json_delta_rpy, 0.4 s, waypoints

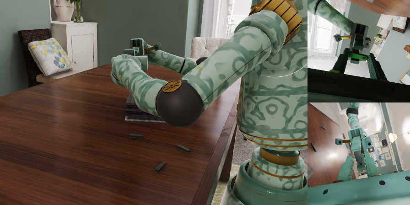R 526 68 224, -34 94 0, 8 3 100, 26. L 525 86 223, 34 -94 0, 94 34 -8, 42. Base. Camera 97 986 391, 34 -89 -31, -93 -37 4

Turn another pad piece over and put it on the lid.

{"right": {"position": {"x": -0.2, "y": -0.3, "z": 0.1}, "rotation": {"roll": -0.3, "pitch": 0.1, "yaw": 0.0}, "grip": 0.00}, "left": {"position": {"x": 0.4, "y": -0.2, "z": -0.4}, "rotation": {"roll": 0.3, "pitch": 0.2, "yaw": 0.1}, "grip": 0.29}, "base": {"forward": 0.0, "left": 0.4, "turn_left": 0.0}}
